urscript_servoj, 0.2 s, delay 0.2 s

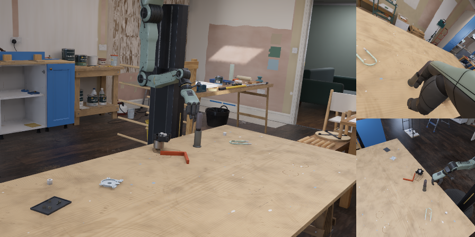R joints -83 -8 115 -11 -74 25, 152 435 137, -6 1 -100, 51 86 -2, 19, tips 20 29 148, 20 83 150, 8 53 90, -13 48 79. Torso joints 755. Base. Camera 1901 1714 615, -76 -61 -22, -63 77 7
servoj([-1.4460, -0.1345, 2.0119, -0.2000, -1.2883, 0.4323])
rq_move(212)
set_thumb([0.020, 0.029, 0.148])
set_index([0.020, 0.083, 0.150])
set_middle([0.008, 0.053, 0.090])
set_ring([-0.013, 0.048, 0.079])
set_torso([0.755])
set_base([0.000, 0.000, 0.0000])

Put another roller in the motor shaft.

servoj([-1.6444, -0.1858, 1.8751, -0.3197, -1.1288, 0.6894])
rq_move(211)
set_index([0.020, 0.084, 0.150])
set_middle([0.008, 0.053, 0.089])
set_base([0.000, 0.000, -0.0002])
